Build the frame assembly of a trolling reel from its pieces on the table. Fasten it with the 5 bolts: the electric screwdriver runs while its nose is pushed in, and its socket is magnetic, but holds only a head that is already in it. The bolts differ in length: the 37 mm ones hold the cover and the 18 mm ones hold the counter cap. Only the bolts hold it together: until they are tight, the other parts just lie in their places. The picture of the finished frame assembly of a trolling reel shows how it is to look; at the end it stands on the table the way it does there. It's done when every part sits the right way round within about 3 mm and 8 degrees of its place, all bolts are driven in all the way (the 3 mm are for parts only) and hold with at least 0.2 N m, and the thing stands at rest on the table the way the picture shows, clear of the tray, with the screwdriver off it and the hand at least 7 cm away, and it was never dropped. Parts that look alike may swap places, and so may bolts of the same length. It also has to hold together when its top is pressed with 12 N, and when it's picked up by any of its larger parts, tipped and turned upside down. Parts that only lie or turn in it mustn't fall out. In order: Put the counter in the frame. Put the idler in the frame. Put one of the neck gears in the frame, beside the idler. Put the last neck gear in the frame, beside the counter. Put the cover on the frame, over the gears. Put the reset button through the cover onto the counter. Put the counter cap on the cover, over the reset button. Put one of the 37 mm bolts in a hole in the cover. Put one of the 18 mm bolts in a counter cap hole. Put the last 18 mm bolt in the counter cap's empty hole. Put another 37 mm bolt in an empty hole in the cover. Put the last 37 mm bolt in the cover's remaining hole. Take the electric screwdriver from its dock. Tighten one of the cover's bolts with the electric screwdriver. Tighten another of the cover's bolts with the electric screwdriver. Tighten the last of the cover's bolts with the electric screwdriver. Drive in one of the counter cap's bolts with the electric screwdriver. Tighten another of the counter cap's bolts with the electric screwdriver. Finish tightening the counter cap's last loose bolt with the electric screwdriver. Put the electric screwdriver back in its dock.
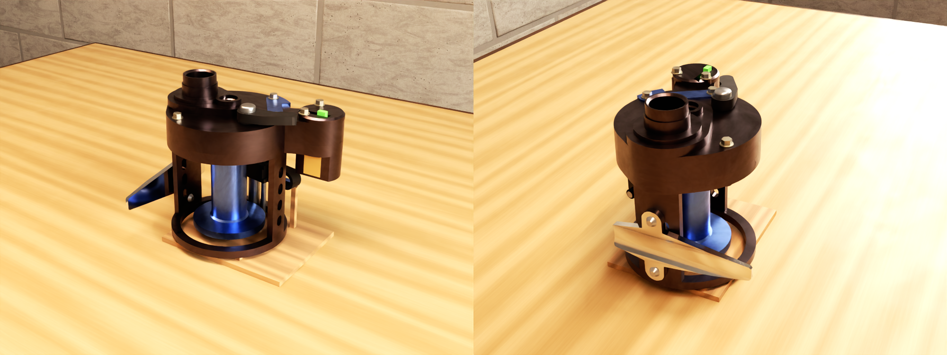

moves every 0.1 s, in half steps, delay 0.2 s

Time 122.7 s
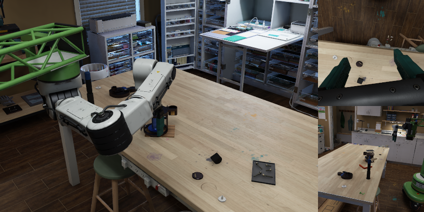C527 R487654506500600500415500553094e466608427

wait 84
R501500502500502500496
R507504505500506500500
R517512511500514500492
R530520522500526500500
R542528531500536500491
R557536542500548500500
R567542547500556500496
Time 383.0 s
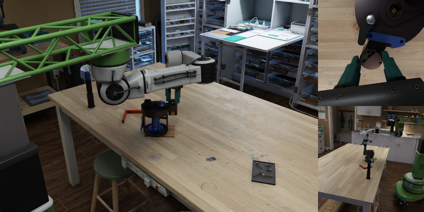C527 R514686633500600499423501564047e543616557

R500500500
R500500496
R499500498
R498502501
R498504501
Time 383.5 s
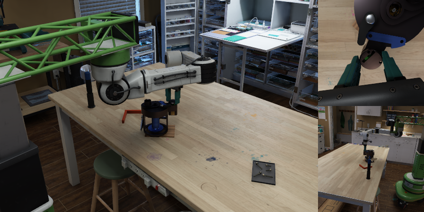C527 R515687633500600499423501564047e543616557

R500506500
R500506500
R500506500
R500504500
R500502500
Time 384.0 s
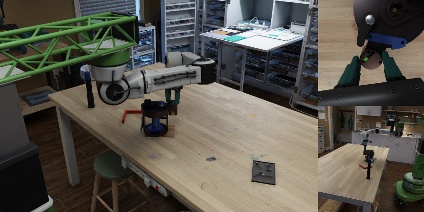C527 R514688634500600499423501564047e543617558

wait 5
R500502500500500500515
R500502500500500500509
hold
hold
hold
hold
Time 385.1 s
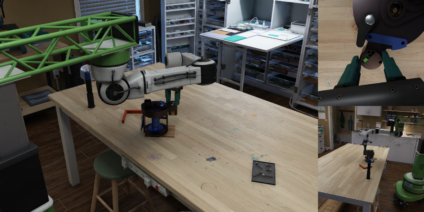C527 R514689634500600499423500564048e543617558

R500500500
R500496500
R498490501
R500474500
R500460500
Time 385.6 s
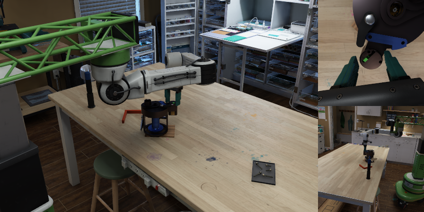C527 R514688634500600499423500564056e543617558

R502456499
R500462500
R500476500
R499490498
hold
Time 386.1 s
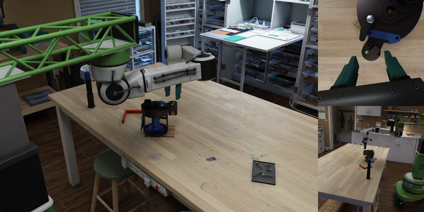C527 R514679634500600499423500564056e543612557

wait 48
R500498500500500500503
R503490496
R507484492500502500500
R516480480500508500500
R530480467500512500494
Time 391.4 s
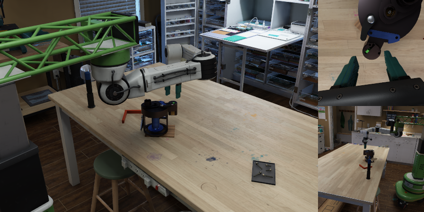C527 R515678633500600499423500564058e543611557

R545480453502516499500
R556484440500520500500
R565494428500526500500
R571504422500528500500
R575508420500528500497
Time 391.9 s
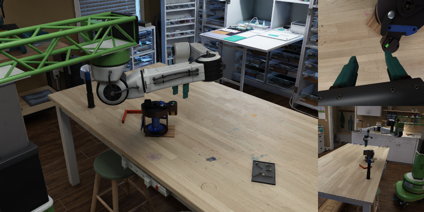C527 R525673622500600499433500574054e546608545

R575510420500528500495
R573512421500528500500
R572512424500528500500
R574514423498528501500
R574514423497528499500
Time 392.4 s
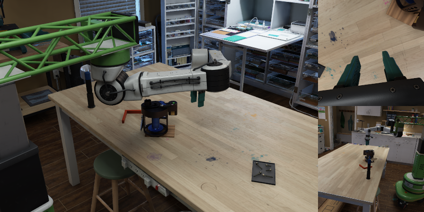C527 R544676601500600500454500589048e548609521

R575514420499528498500
R574514418502528499497
R575516417500528500507
R575518420500528500505
R573518421499528498500
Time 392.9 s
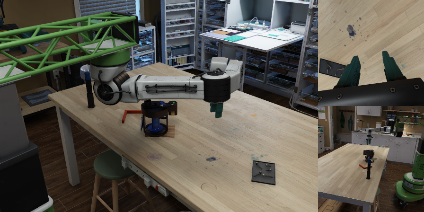C527 R564680581500600500478500598048e545611502

R574516418499528498500
R575514420499528498500
R576516422500528500500
R574516423500528500500
R573516421500528500497
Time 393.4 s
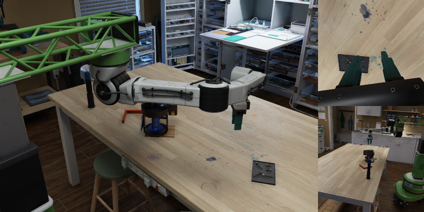C527 R583684560500600500504500600043e541613491

R572516419499528498507
R571518422499526498500
R563520433501524497500
R550524445501520497500
R535526460499514498500
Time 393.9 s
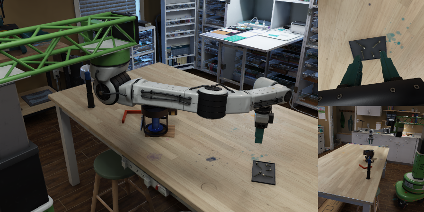C527 R602689539499600500528500596040e540617487

R524526473500508500500
R515524485500504500500
R506520494
hold
hold
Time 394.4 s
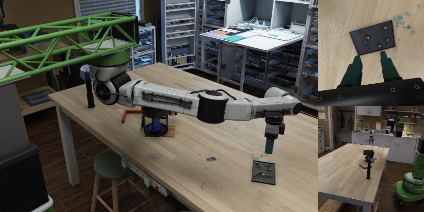C527 R610695531500600500537500593040e540622488

hold
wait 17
R499504498500500500494
R498512496
R498526492500498500500
R499542489500496500500
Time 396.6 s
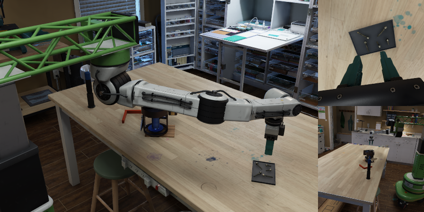C527 R610696531500600500537500593040e541623488

R500556488500494500494
R500566488500492500500
R500564488500492500494
R499558489499492498500
R498546492499494498500
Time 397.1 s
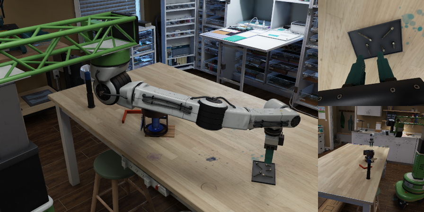C527 R609708529500600500533500594028e540630489

R497532495
R499520498500498500500
hold
R500502500500500500503
hold
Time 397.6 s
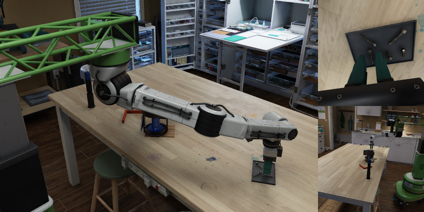C527 R609719527500600500529500596022e539636490

hold
R500498500
R500498500500500500495
hold
hold
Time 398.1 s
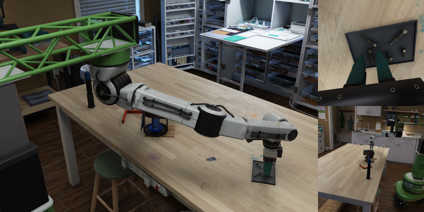C527 R609720527500600500529500596025e539636490

R500500500500500500505
hold
hold
R500498500
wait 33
R500500500500500500503
R500506500
R500514500
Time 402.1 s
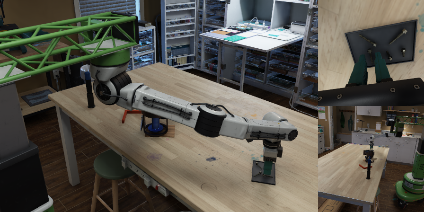C527 R609720527500600500529500596020e539636490

R500522500500500500495
R499526498
R497520499
R499508498500500500505
hold
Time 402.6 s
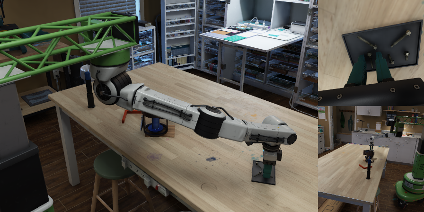C527 R609724527500600500529500596019e539638492

hold
R500498500
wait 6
R500500500
R500502500
R500504500
R500504500
R500504500
R500504500
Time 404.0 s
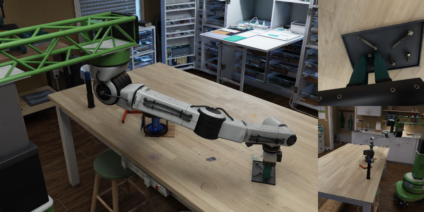C527 R609725527500600500529500596018e539639492

R500504500
hold
R500500500
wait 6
R500500500500500500496
hold
hold
hold
R499500498500500500496
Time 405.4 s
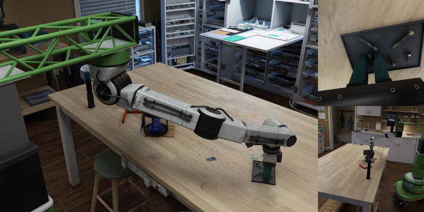C527 R609726527500600500529500596015e539640493

hold
R500500500500500500497
hold
hold
hold
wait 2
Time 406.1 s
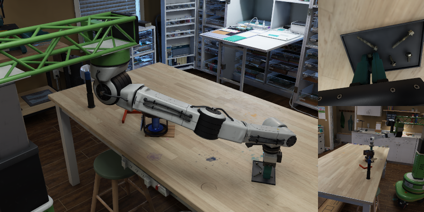C527 R609726527500600500529500596011e539640493

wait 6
R500498500
R500494500
R500488500500502500500
R499484498500508500500
R501484497500520500500
R503488496500538500500
R504494495500550500500
R503498496500558500500
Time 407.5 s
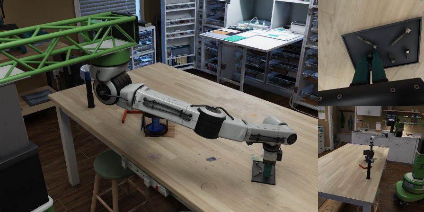C527 R609723527500600500535500594011e539638492

R503500496500562500500
R503500496500564500500
R503500496500564500500
R504500498500562500500
R504502498500556500500
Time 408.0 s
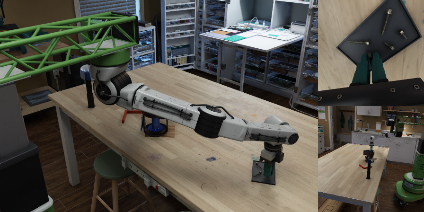C527 R610722525500600500577500564011e540638492

R503508496500544500500
R501512497499528498500
R500514500499514498500
R500512500
hold
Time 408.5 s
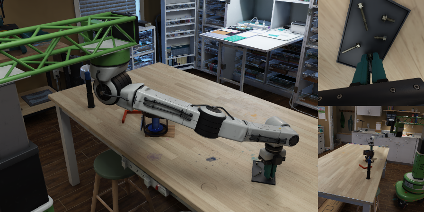C527 R611724525500600500597500525011e540639493

hold
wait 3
R500500500500500500507
hold
hold
hold
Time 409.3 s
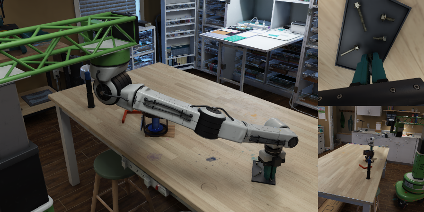C527 R611726525500600499597500523011e540640493

hold
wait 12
R500500500500504500500
R500500500497510499500
R501498502495520498500
R501496502491530496500
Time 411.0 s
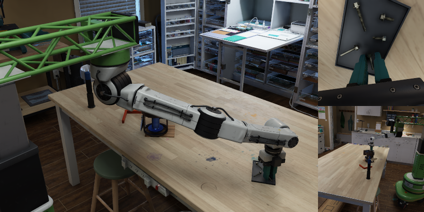C527 R611726525500600499598500521018e540640493

R500496500487540493500
R499494498485550490500
R500494500484558488500
R500492500483564486500
R500492500482564485500
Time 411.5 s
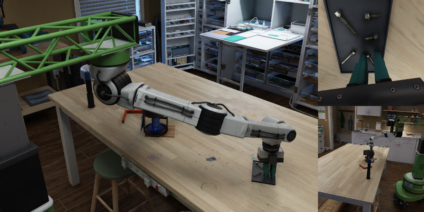C527 R611725525504599489599495488018e541637495

R500492500483564482504
R500492500484562479500
R500492500485562476500
R500492500485562474500
R499492503487560473500
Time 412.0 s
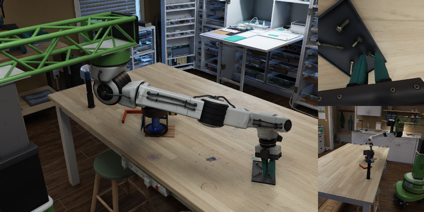C527 R611723525508595471575475439018e543633500

R500492500486560471497
R500492500487558468500
R500492500486558467500
R500490500487556464507
R500492500488556461500
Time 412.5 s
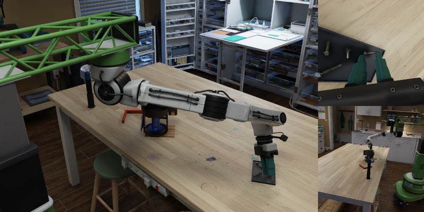C527 R611721525512588454524453415020e546631507

R500492500489554460500
R499492503488552458500
R498490501489550456500
R498490501490548453500
R500490500490548453504
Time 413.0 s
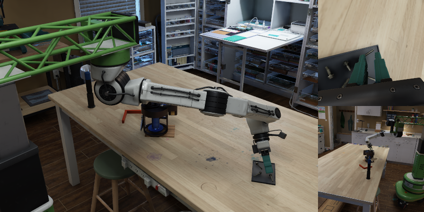C527 R611719525516577439465446423019e547631516

R499490503492546452500
R499490503493544449497
R500492500492542448500
R499496503491540450500
R498498501494534456507
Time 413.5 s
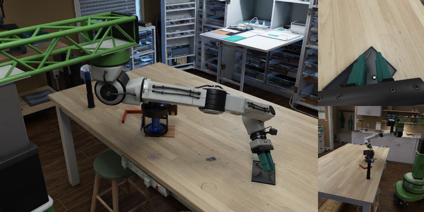C527 R611717525519565426419468451023e547633523

R498498501495526462500
R500502500495518471500
R500506500497512481500
R500506500499506489500
hold
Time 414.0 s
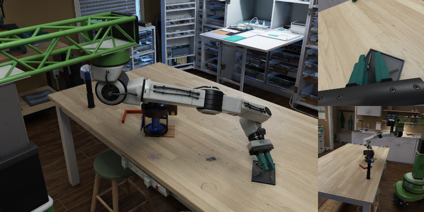C527 R611717526520554418403497475020e546638531

hold
hold
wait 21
R500500500501498506500
R498500501504494511500
R496500502508488518500
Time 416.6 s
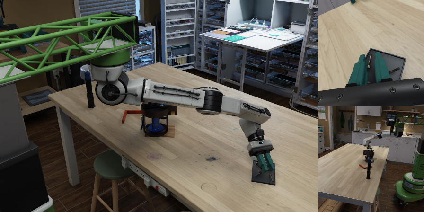C527 R611718526520553418403500476020e546639533

R495500503510482526500
R495500503512476534500
R495502503516470541500
R495500503519466542500
R493500504520462544500e500484443
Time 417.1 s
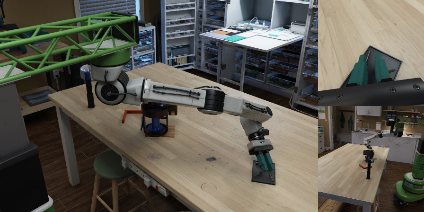C527 R610718526519562424408483464020e547635527

R492500507520458544500
R494500506520456541500
R492500507521456539500
R491502505522454536500
R491500505523452533500
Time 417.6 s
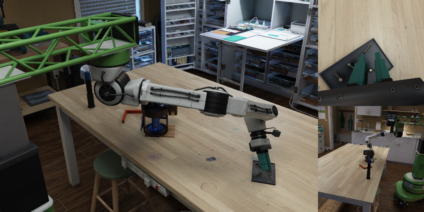C527 R609718528515580442438462431020e547631513

R494498506524452530500
R492498507524450528500
R491498505525448525500
R491498505524446523500
R492498507525446520500
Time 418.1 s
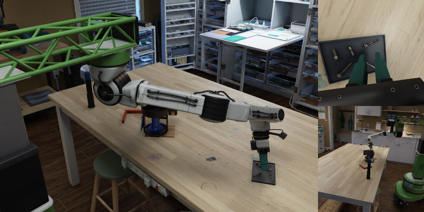C527 R607718529509593465485467407020e544629500

R492500507526448518500
R494500506526452513500
R494504506521458509500
R495506503516466507500
R496508502512478505500
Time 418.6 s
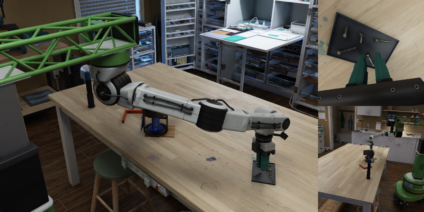C527 R605718531503599490534490407020e540632490

R498508501508486502500
hold
hold
hold
hold
